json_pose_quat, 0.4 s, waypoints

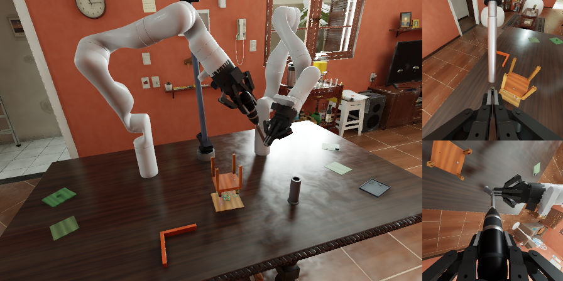R 499 33 455, 14 57 -81, -36 79 50, 36. L 447 146 285, 33 -72 -61, -91 -42 0, 2. Camera 1140 -254 665, -87 22 -43, 27 96 -5
{"right": {"position": [0.499, 0.033, 0.455], "rotation": [0.121, -0.158, 0.937, 0.286], "gripper": 0.036}, "left": {"position": [0.447, 0.146, 0.285], "rotation": [0.238, 0.758, -0.481, 0.371], "gripper": 0.002}}

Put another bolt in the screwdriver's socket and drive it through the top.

{"right": {"position": [0.498, 0.032, 0.456], "rotation": [0.123, -0.159, 0.937, 0.285], "gripper": 0.000}, "left": {"position": [0.450, 0.143, 0.293], "gripper": 0.000}}
